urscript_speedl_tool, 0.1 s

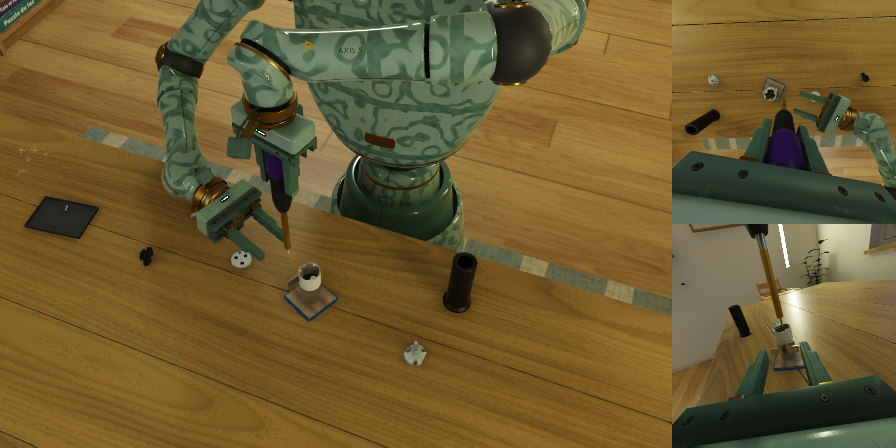R -125 910 728, 74 14 -66, -66 0 -75, 44. L -91 714 691, 1 100 0, -79 0 61, 35. Base. Camera 989, -1 76 65, 100 1 0

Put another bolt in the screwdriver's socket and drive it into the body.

speedl(in_tool([0.000, 0.000, 0.000, 0.00, 0.00, 0.00]), a=5) # right
rq_move(154) # right
speedl(in_tool([0.013, -0.086, 0.024, 0.00, 0.00, 0.00]), a=5) # left
rq_move(254) # left
set_base([0.000, 0.000, 0.00])
